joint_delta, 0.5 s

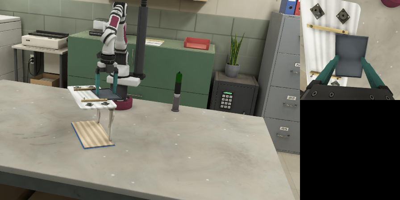R joints -6 21 99 -19 71 -52, 391 44 206, 0 0 -100, -63 78 0, 71. Camera 1778 473 669, -94 -15 -32, -19 98 9

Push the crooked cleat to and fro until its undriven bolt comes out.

R505503496500502494509
